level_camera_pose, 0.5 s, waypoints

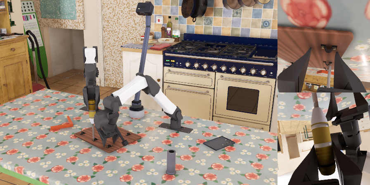R -250 647 1655, 12 49 -87, 99 0 13, 36. L -162 816 1596, -28 85 44, -83 2 -56, 56. Camera 1600, 0 32 95, 100 1 0
R438662664512549413599500513036 L460704649472585544417502444056

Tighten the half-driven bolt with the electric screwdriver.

R438663663511550414599500513026
